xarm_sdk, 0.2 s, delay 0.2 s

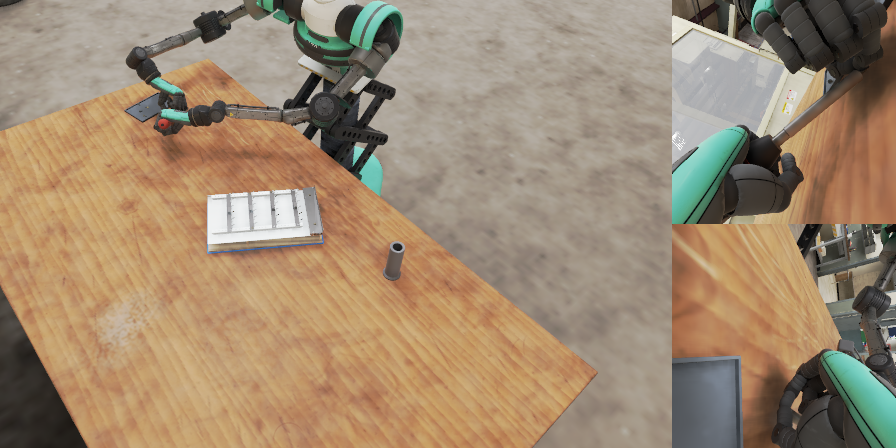R 567 -258 6, 39 39 -83, -69 72 1, 0, tips 17 41 106, 19 51 107, 7 44 66, -10 42 58, -21 41 53. L 684 -188 27, 65 -23 -73, -22 86 -47, 0, tips 35 -64 103, 20 -38 68, 5 -36 68, -9 -32 63, -22 -31 61. Base. Camera 1405 1048 1115, -55 -39 -74, -63 77 6
right.set_servo_cartesian([567.3, -257.7, 5.8, 179.1, 33.7, -136.6])
right.set_gripper_position(0)
right.move_thumb(17.4, 41.1, 106.0)
right.move_index(19.3, 51.0, 107.0)
right.move_middle(6.7, 44.0, 65.8)
right.move_ring(-10.1, 42.0, 58.4)
right.move_little(-21.3, 40.5, 53.2)
left.set_servo_cartesian([684.2, -188.4, 26.9, -147.3, 30.2, -148.0])
left.set_gripper_position(0)
left.move_thumb(35.2, -64.1, 102.8)
left.move_index(20.0, -37.9, 67.6)
left.move_middle(5.3, -36.3, 67.6)
left.move_ring(-9.4, -32.5, 63.4)
left.move_little(-21.9, -30.9, 60.9)
base.move(0.0, 0.0, 0.0)

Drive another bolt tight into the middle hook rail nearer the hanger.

right.set_servo_cartesian([567.1, -257.5, 5.5, 179.1, 33.7, -136.6])
right.move_thumb(18.4, 44.1, 104.1)
right.move_index(20.3, 48.0, 106.0)
right.move_middle(6.7, 44.8, 65.3)
right.move_ring(-10.1, 43.0, 57.3)
right.move_little(-21.3, 41.5, 52.2)
left.set_servo_cartesian([684.7, -188.5, 29.0, -147.4, 30.1, -148.0])
left.move_thumb(34.7, -65.3, 102.1)
left.move_index(20.1, -46.8, 57.4)
left.move_middle(5.1, -46.3, 58.7)
left.move_ring(-10.6, -42.3, 55.1)
left.move_little(-20.9, -39.8, 48.8)
base.move(-0.2, 0.0, 0.0)
